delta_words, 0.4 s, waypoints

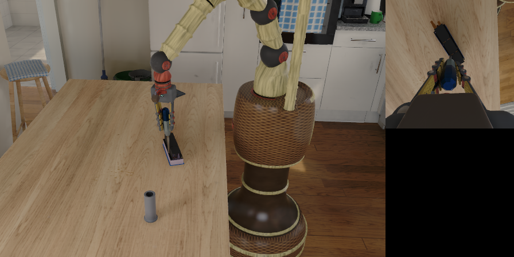R -98 775 1398, 5 100 5, 96 -4 -27, 29. Base. Camera 944, 1 49 87, 100 -1 0

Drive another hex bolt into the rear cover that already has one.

R down 3 away 1 tipaway 0 close 14 B500500500
